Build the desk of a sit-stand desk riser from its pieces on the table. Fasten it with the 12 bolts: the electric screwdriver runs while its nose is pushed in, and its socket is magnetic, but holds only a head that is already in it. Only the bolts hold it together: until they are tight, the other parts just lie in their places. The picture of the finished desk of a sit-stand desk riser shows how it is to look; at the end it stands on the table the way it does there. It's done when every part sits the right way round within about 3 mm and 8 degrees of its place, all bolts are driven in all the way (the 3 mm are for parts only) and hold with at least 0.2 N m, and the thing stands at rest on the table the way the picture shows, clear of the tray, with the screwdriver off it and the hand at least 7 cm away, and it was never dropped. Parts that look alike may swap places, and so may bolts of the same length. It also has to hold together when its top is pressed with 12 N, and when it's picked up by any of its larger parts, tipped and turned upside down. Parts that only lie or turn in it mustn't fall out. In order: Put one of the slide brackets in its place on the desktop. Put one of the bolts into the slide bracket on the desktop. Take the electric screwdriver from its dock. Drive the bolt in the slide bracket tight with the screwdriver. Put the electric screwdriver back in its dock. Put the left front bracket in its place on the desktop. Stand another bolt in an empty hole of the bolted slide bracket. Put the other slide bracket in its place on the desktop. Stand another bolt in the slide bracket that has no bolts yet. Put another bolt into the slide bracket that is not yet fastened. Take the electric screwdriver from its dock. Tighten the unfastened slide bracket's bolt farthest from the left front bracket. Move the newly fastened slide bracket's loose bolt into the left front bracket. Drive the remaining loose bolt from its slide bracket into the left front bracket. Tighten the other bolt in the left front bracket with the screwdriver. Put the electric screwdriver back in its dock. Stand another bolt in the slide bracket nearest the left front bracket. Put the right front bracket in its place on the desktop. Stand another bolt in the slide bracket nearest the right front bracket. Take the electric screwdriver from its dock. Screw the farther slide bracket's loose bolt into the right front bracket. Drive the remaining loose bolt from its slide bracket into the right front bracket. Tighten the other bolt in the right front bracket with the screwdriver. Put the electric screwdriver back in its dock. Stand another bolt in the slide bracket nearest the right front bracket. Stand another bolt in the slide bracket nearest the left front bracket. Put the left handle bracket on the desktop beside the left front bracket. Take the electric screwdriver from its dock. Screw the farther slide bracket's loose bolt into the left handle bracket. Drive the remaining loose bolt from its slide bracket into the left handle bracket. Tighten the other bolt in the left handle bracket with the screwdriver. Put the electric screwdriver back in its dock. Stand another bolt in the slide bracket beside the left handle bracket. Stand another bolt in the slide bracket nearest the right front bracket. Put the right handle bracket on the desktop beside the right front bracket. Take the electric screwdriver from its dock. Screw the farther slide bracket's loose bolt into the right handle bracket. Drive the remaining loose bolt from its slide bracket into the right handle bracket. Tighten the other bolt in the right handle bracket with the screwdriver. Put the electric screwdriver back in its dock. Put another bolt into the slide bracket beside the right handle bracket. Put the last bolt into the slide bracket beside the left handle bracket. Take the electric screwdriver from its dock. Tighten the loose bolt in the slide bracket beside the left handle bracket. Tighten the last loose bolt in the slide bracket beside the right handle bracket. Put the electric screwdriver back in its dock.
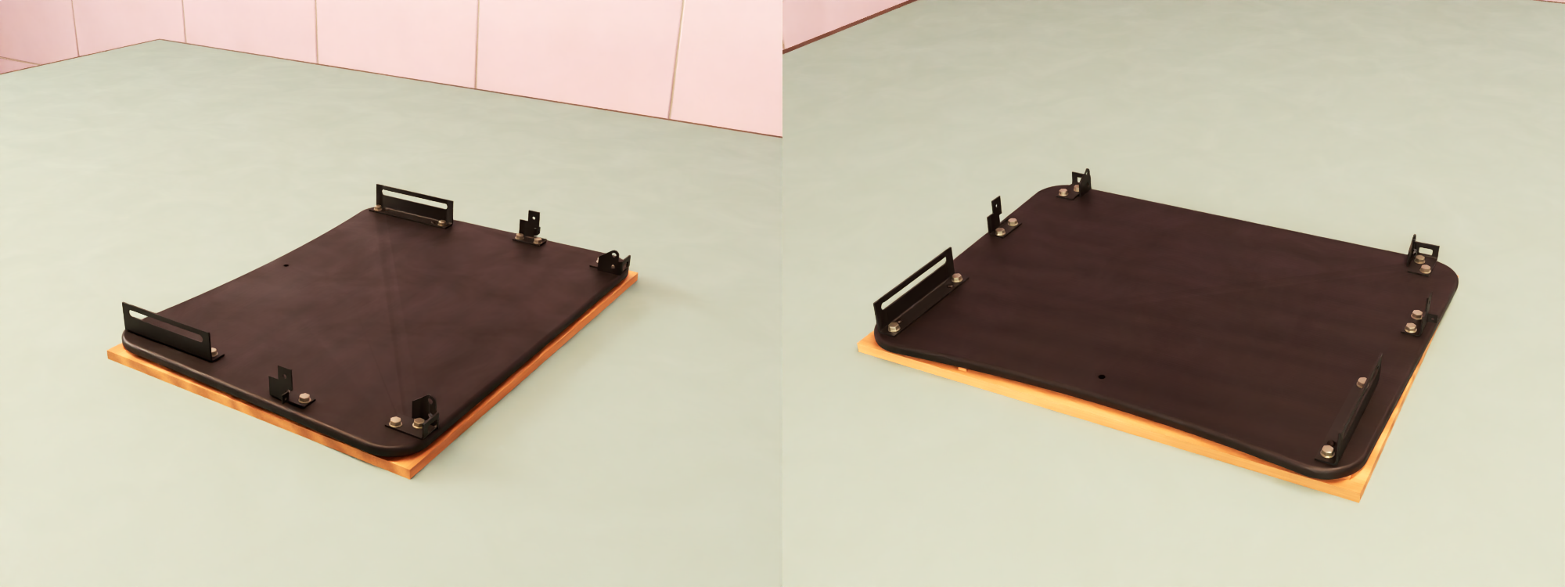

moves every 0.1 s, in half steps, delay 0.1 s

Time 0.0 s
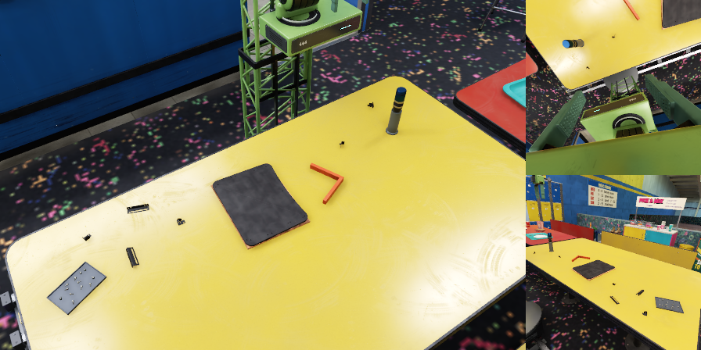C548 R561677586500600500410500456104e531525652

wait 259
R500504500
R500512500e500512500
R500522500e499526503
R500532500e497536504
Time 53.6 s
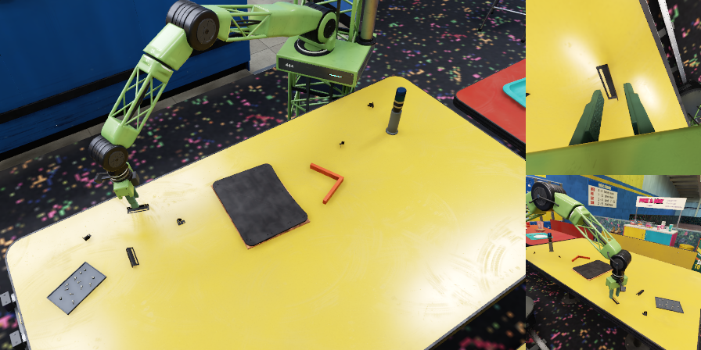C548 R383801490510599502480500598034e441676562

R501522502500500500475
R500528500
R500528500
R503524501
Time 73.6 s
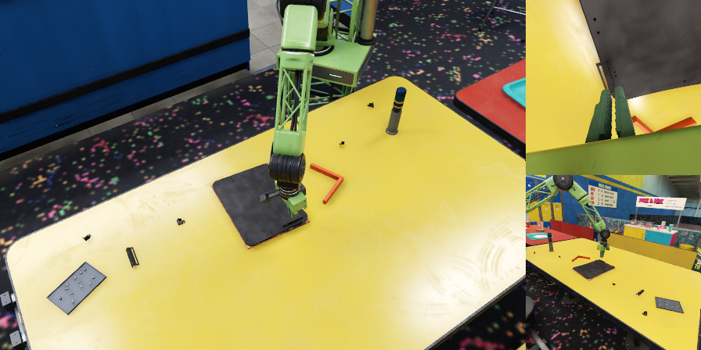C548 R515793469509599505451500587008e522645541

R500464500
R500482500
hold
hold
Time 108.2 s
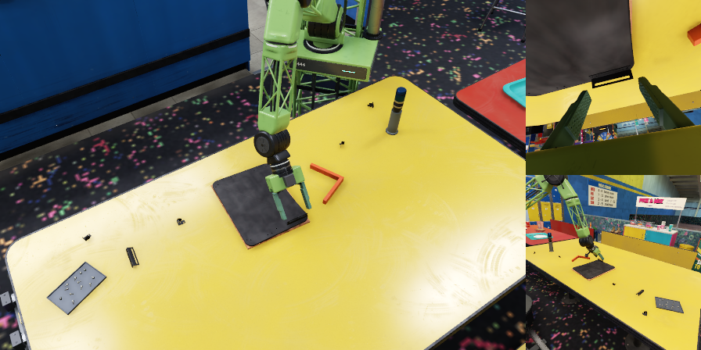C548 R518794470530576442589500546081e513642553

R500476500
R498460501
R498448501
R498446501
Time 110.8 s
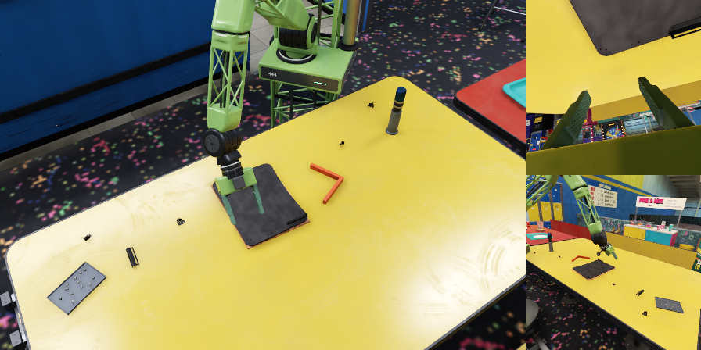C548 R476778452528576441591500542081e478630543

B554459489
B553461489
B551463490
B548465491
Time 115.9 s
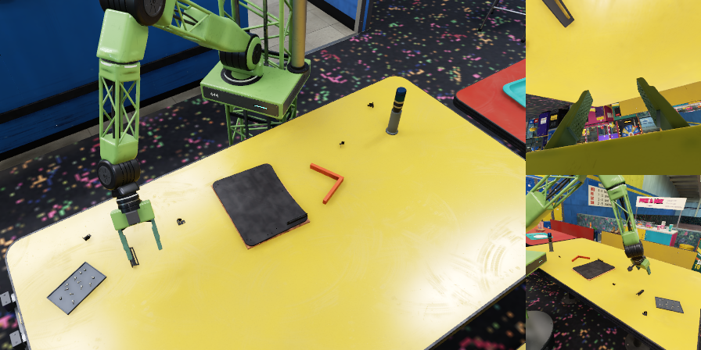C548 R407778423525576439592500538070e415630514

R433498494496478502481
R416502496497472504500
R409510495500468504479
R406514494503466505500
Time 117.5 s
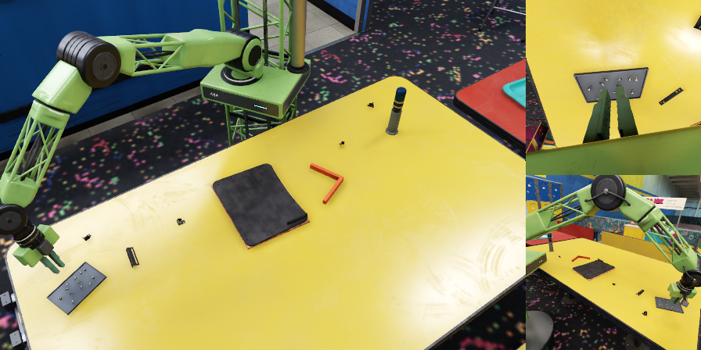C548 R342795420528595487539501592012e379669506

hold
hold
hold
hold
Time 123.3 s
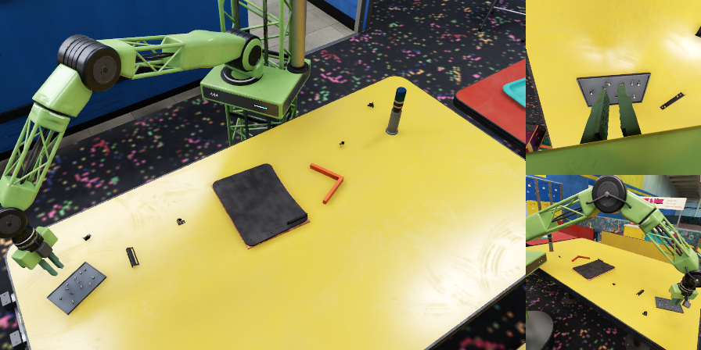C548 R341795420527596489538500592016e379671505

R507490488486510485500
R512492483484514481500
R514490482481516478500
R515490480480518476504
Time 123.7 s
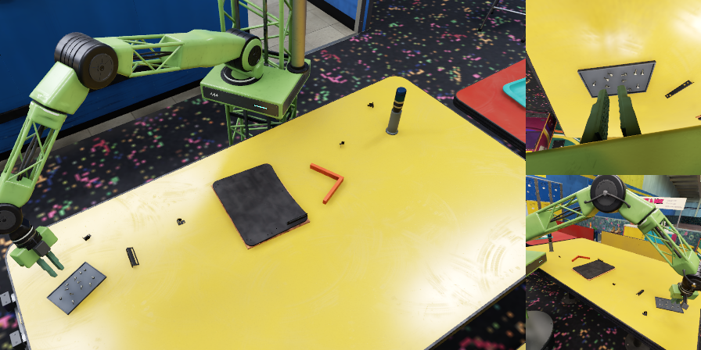C548 R343793416536590476546505589016e376670507

R512490479480520476500
R514494478480520476505
R514498478478522477500
R515500480480524476503
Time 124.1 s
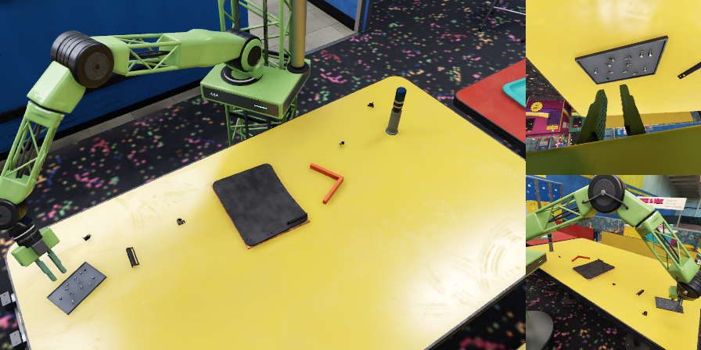C548 R346792412546578458560509580023e373671510

R514504478481524478500
R514508478482524480500
R514512478483526479500
R514514478483528479500
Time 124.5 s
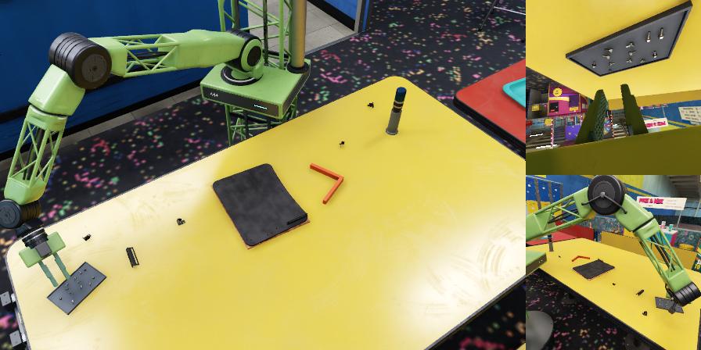C548 R349793407547564439574508566025e371672510

R514520478485528483500
R514522478488528484500
R512520479489526485500
R509520482490522489500
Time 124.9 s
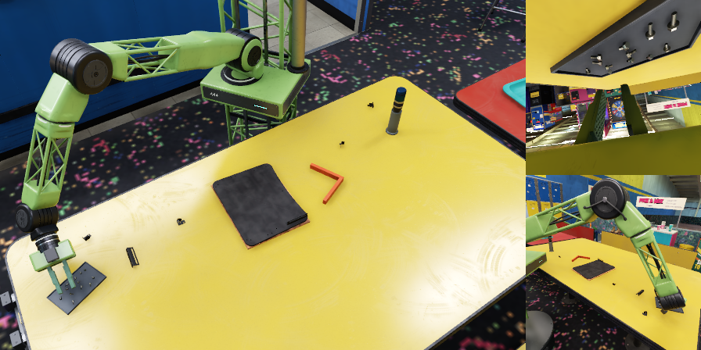C548 R352797402540551424587503549025e371676508

R507518488495518494500
R503514492497512495500
R503508496
R501504497500502500500
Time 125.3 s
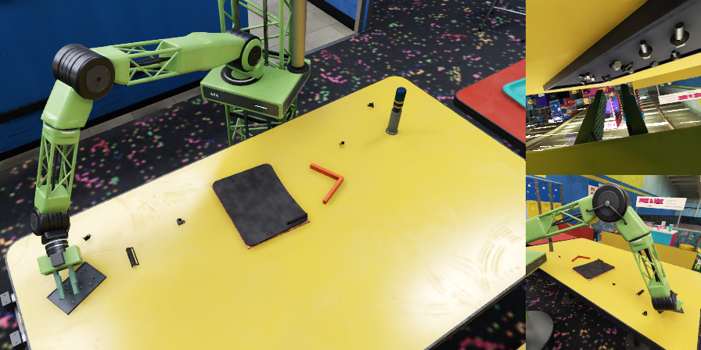C548 R353800400534546418592500538025e372678506

hold
R500498500
hold
hold
hold
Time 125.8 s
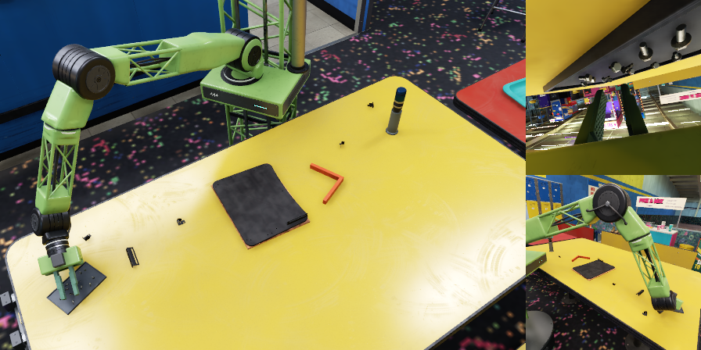C548 R353800400533546418593501538025e373678506

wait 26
R500502500500500500487
R499504498
R500506496
R500506496
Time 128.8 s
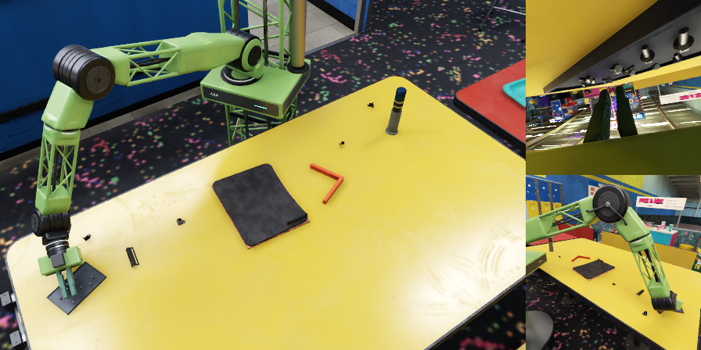C548 R353801399533546418593501538012e372679506

R500508496
R500508496
R503508496
R502506499
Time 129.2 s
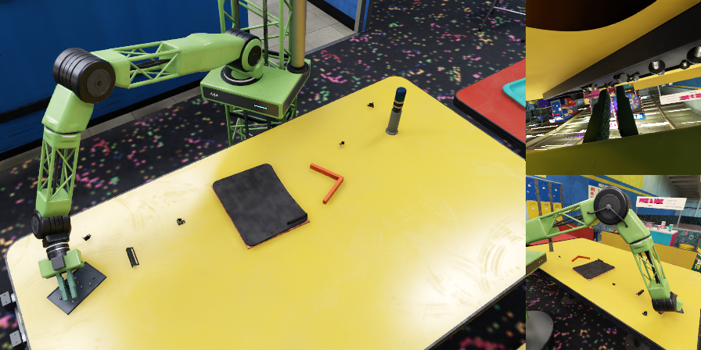C548 R353803398533546418593501538012e372680505

R501504497
R499504498
R502504499
R502504499
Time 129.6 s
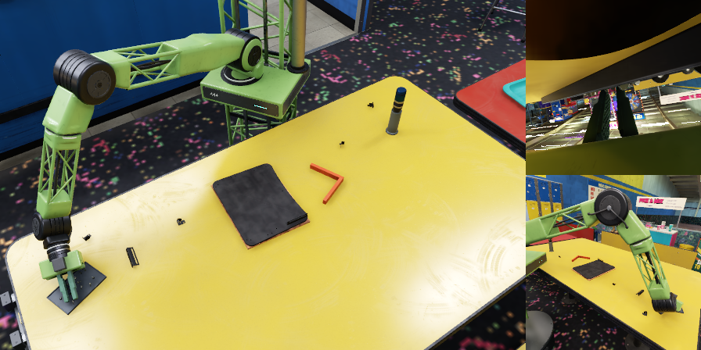C548 R353804398533546418593501538012e372681504

hold
R501504497
R501504497
R501504497
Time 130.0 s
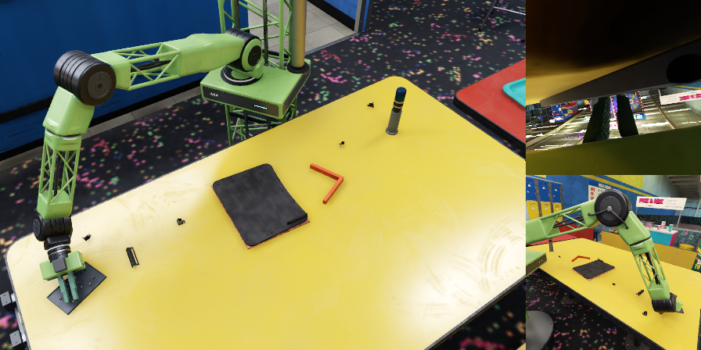C548 R353804398533546418593501538012e373682504

R503506496
hold
R500500500
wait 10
R499500503
hold
hold
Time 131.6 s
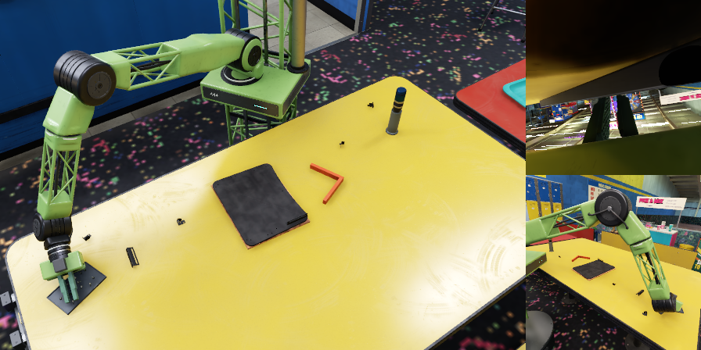C548 R353804398533546418593501538012e373682504

R500502500500500500488
hold
hold
hold
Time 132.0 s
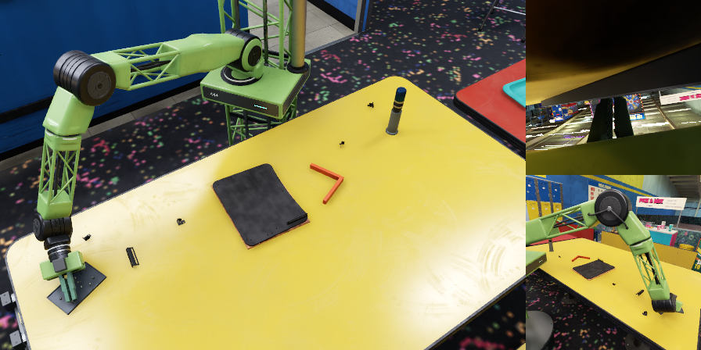C548 R353804398533546418593501538005e372682504

hold
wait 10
R500494500
R502482499
R502466499
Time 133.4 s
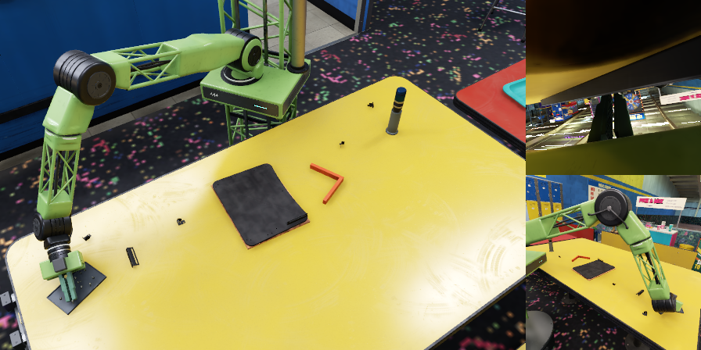C548 R353803398533546418593501538005e372682504

R500452500
R498444501
R498444501
R499450498
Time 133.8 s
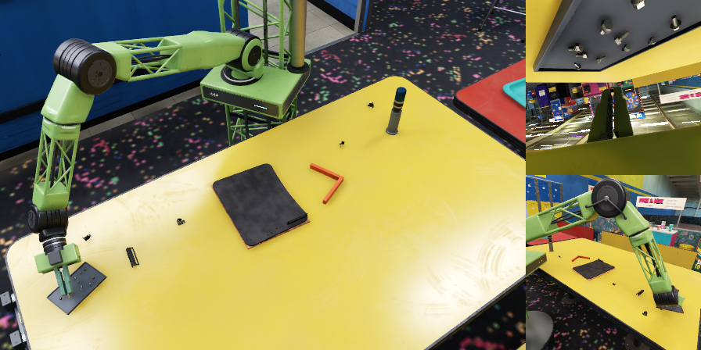C548 R353793398533546418593501538005e374674506

R500464500
R500478500
hold
R499498498
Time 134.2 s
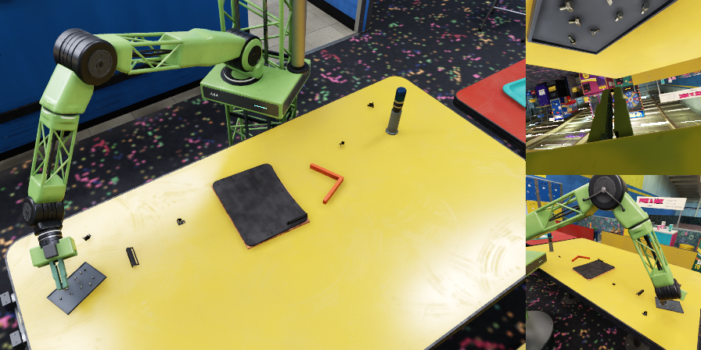C548 R353786398533546418593501538005e376668509

hold
R500500500
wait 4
B497502500
B491506501
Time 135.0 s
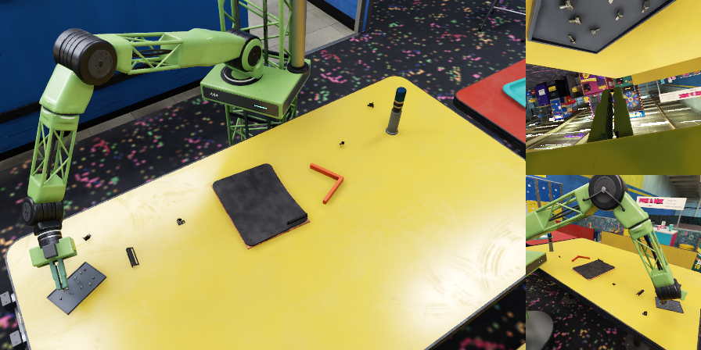C548 R353786398533546418593501538005e376668509

B483511502
B474517502
B467523503
B460527504
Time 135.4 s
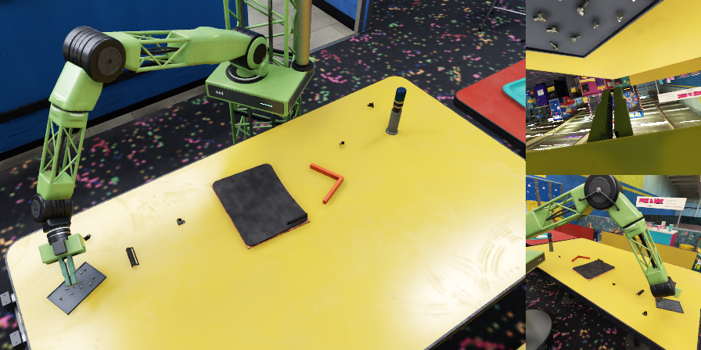C548 R361786402534546418592500538005e383668513

B455530505
B451534504
B447536505
B444538505
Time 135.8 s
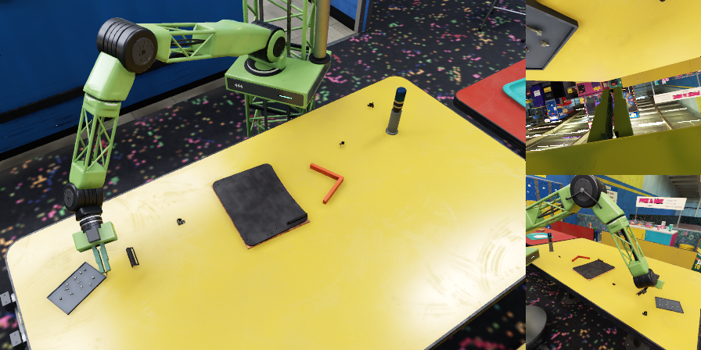C548 R384786412535546418592500540005e405668523

B444540506
B444540506
B446538505
B449537505
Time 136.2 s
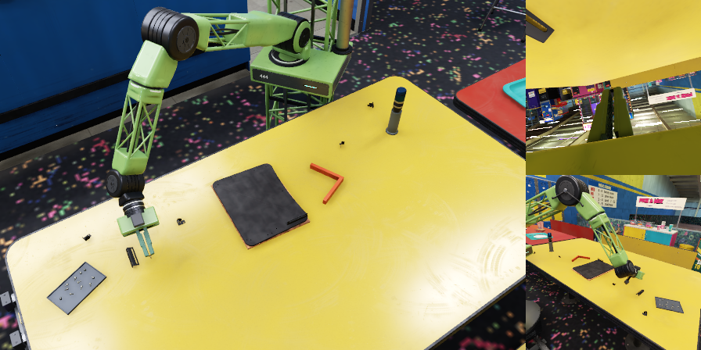C548 R413786426536546419591501541005e432668537

B452534505
B456531504
B463528503
B470523503
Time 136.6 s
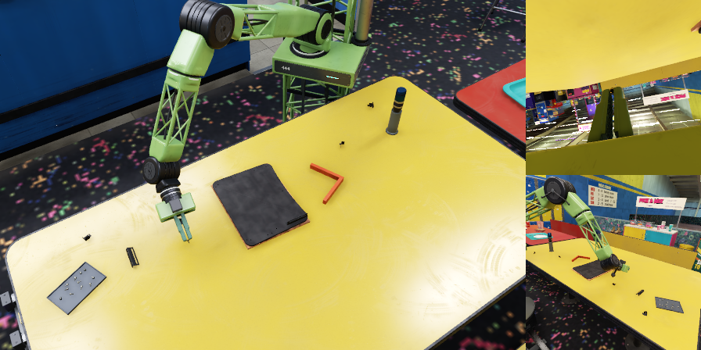C548 R438786439537546419591501542005e456668550

B476517503
B484512502
B492507501
hold
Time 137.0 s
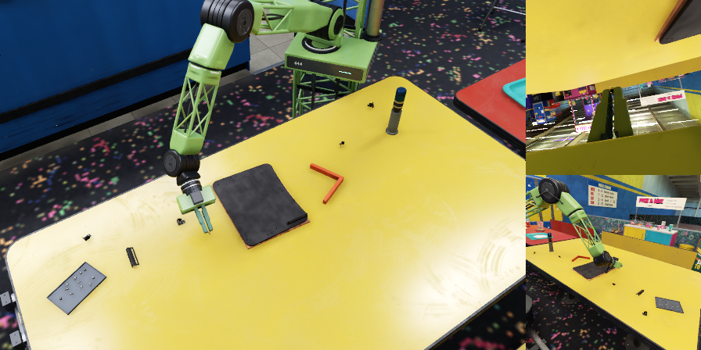C548 R452786445538546420590501543005e469668556

hold
hold
hold
hold
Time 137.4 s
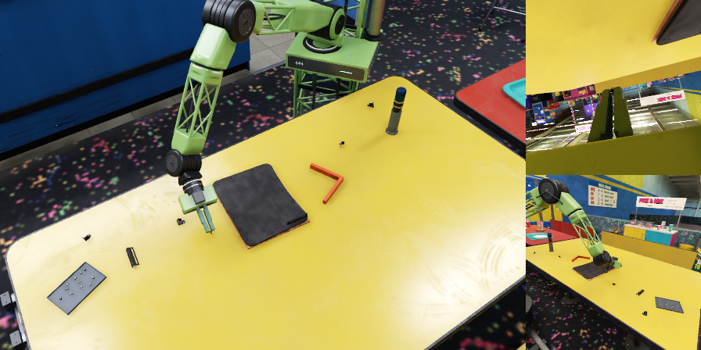C548 R453786445538546420590501543005e469668557

hold
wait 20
R505496502500496504500
R512492506500492509500
R520490508499486516500
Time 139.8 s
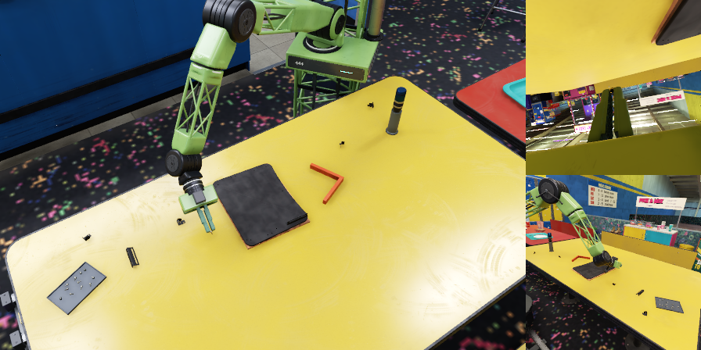C548 R453786445538547420590502544005e470668557

R525490510500480522500
R530490512500478527500
R531490514500476529500
R534492515500474529500
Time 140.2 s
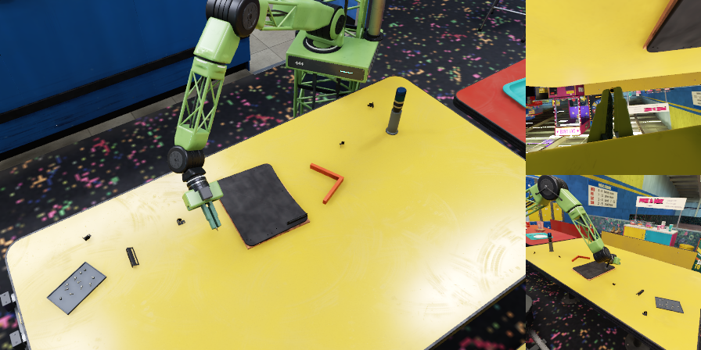C548 R458784447541552425582516555005e473663558

R533492513498472528500
R533492513498472528500
R531496514498474528500
R532496516498474528500
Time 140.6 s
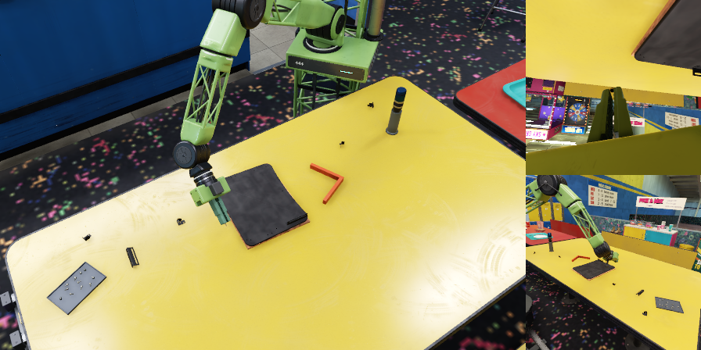C548 R466782450543560433564532570005e478658558

R532494516500472527500
R531494514499472525500
R531496514499472525500
R529498515497472526500
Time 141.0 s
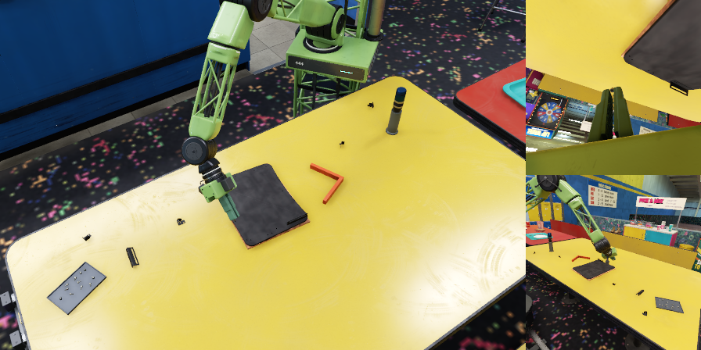C548 R473781453543568440541544580005e483653558

R528494513497470526500
R530496512498470523500
R530498512498470523500
R530502512498470523500
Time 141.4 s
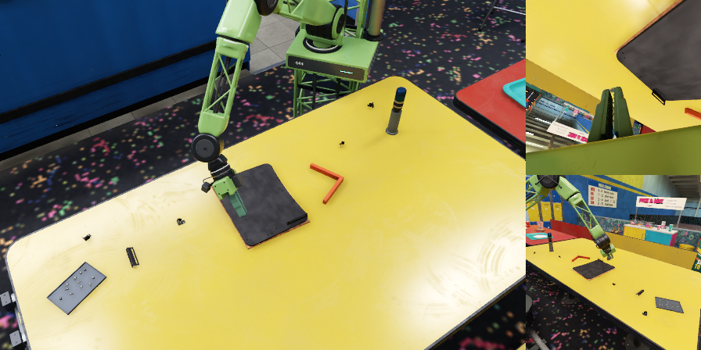C548 R479780456542575448514551585005e489648558

R530502512498470523500
R530502512498470523500
R529500515498470523500
R527502516497470521500
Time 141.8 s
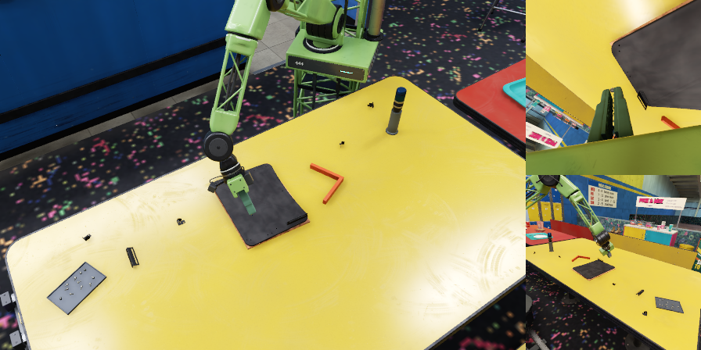C548 R486781459539581456485553583005e495645558

R529504515497468521500
R531506514497468521500
R530506512497468521500
R529506510498468519500
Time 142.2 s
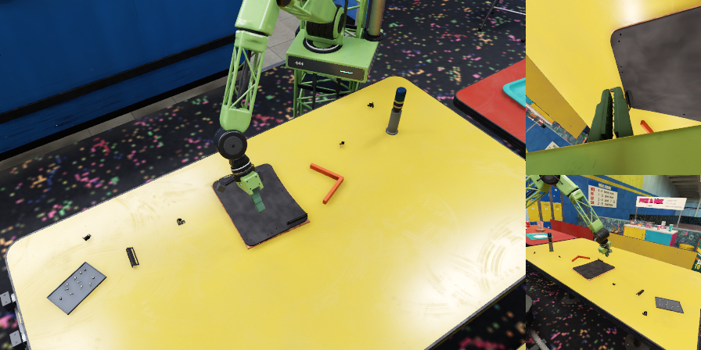C548 R492782462535586462458550575005e500642558

R528506511498468519500
R527506514499468521500
R527508514498466519500
R528510513498466519500
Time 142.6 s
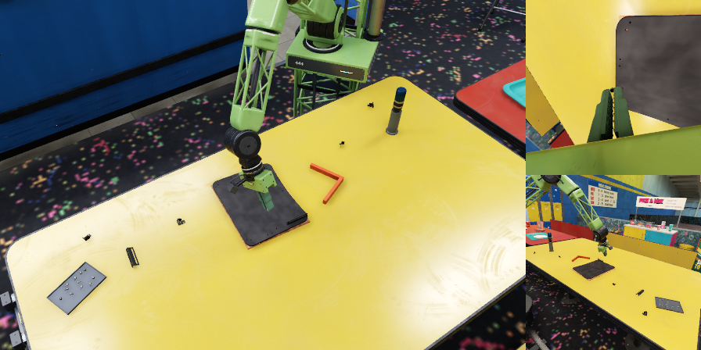C548 R498783465530590468434544561005e506640557

R526510512498466519500
R528508513498466519500
R528510513499466516500
R528510511499466516500
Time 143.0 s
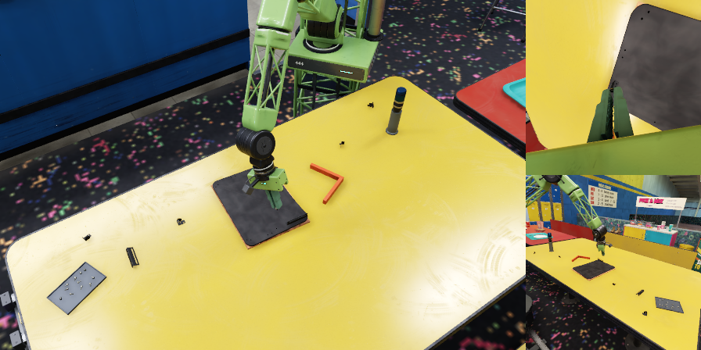C548 R504785468525593474415534540005e512639556

R528510511499466516500
R530512512499466516500
R528514513499466516500
R528514513499466516500
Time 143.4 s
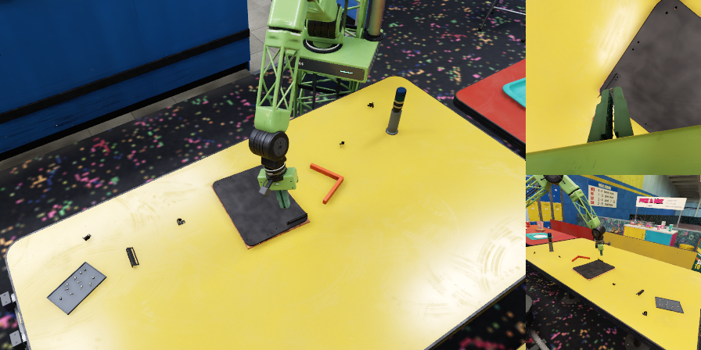C548 R510787470520596479404523516005e518638554

R528514513501464515500
R528514511500464513500
R528514511500464513500
R528514511500466513500
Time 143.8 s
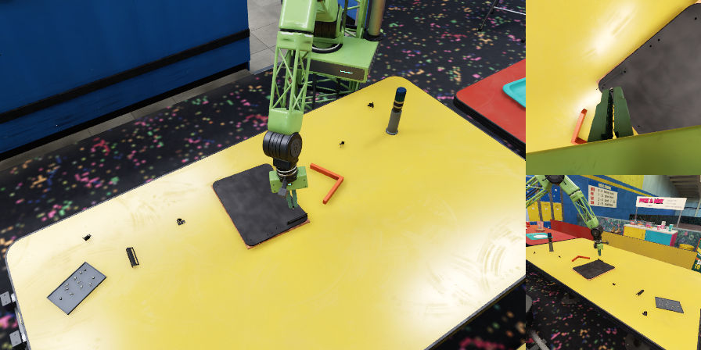C548 R516791473514597483401513490005e524638553

R528516511500466513500
R525518510501468511500
R520516508500472509500
R514518507501480506500
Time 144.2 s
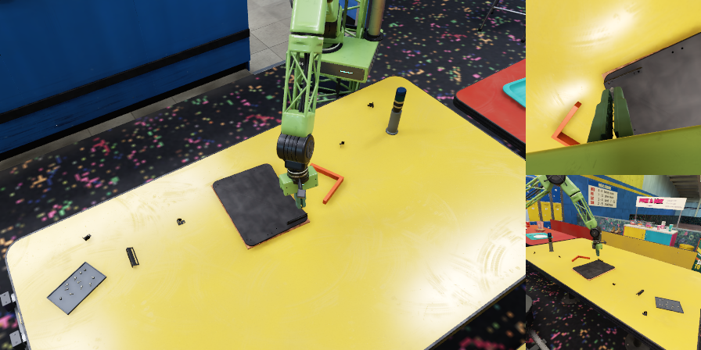C548 R522794475509599486406503465005e530639551

R512520506500488504500
R505516502
hold
hold
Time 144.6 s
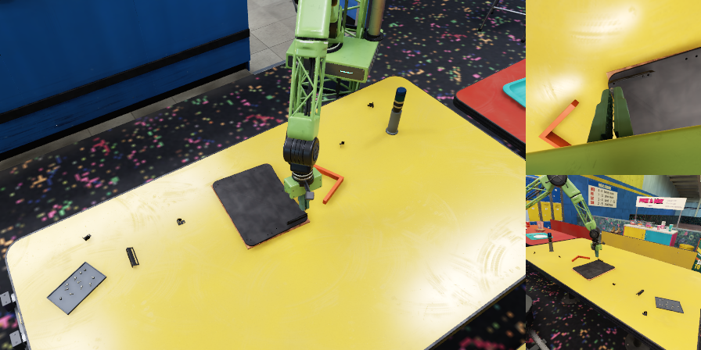C548 R524798476507599486410500455005e532640550

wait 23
R500504500
R500510500
R500512500
R500510500
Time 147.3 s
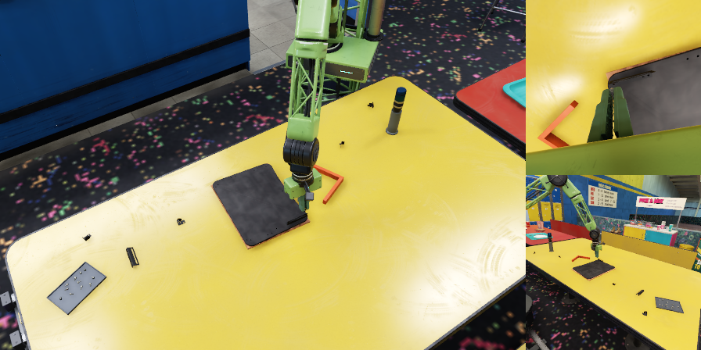C548 R524799476507599486410500456005e532641549

R500510500
R500512500
R500510500
R498510501
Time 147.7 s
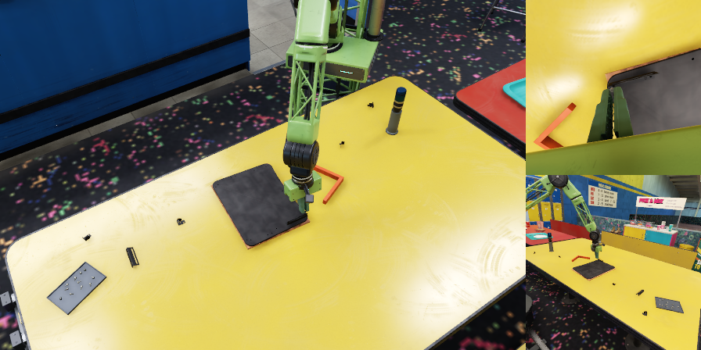C548 R524801476507599486410500456005e531643548

R498510501
R500512500
R502508499
hold
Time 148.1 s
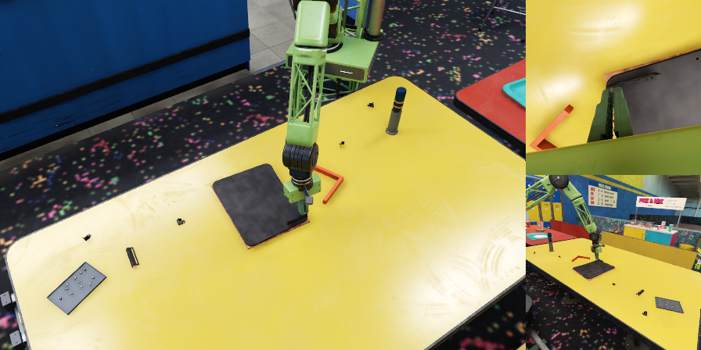C548 R524803476507599486410500456005e531644547

R500502500
R501502502
hold
hold
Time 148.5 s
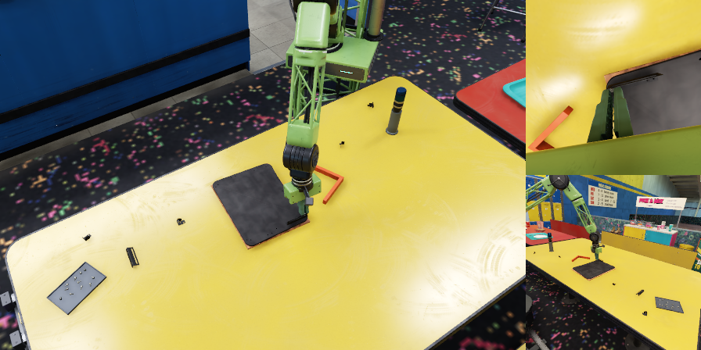C548 R524804476507599486410500456005e531645547

R497500499
R497502499
R497502499
R499502498
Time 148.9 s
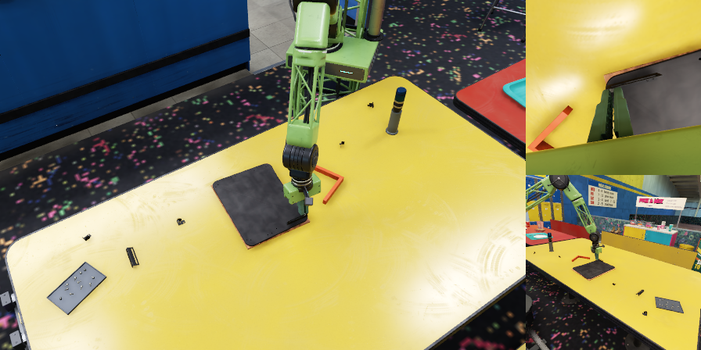C548 R524804476507599486410500456005e531645547

hold
R502502499
R503502501
hold
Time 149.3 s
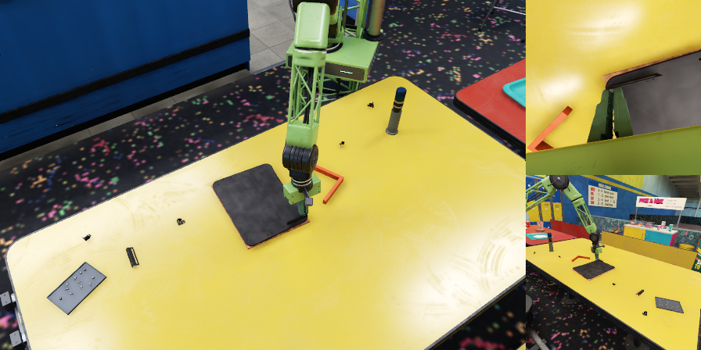C548 R524804476507599486410500456005e531645546

hold
hold
R497502499
hold
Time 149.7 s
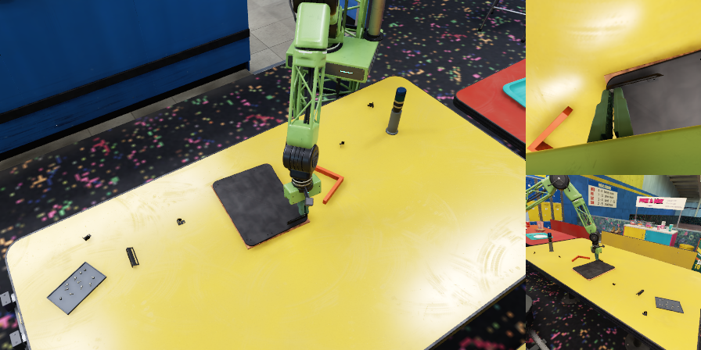C548 R524804476507599486410500456005e531645546

R499502498
hold
R502502499
hold
